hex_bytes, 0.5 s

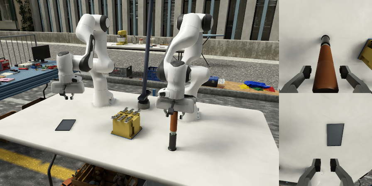R -450 473 1199, 0 100 0, -100 0 2, 20. L 181 483 960, 0 100 0, -93 0 36, 60. Camera 689, 0 35 94, 100 0 0

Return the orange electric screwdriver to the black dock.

800800800800800800C108077FC5558008008003FF
